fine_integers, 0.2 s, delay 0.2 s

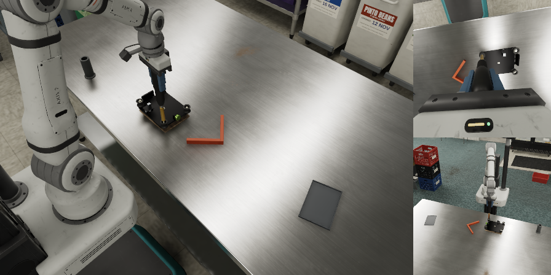R 443 104 228, 0 0 -100, 11 99 0, 34. Base. Camera -43 -594 923, 47 46 -75, 70 -72 -1
44290,10432,22774,1709,31349,-61,3410,0,0,0

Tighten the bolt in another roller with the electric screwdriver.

44324,10442,22599,1705,31352,-58,32,-4,0,0
